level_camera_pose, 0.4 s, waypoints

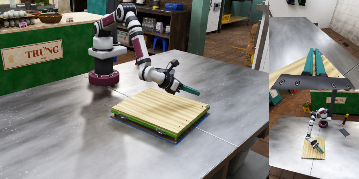R 272 461 1049, 88 42 23, 26 -2 -96, 6. Camera 559, 1 40 92, 100 -2 0
R568615512588542523526498404006

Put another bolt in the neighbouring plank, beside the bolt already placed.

R570621499593534511508509401000
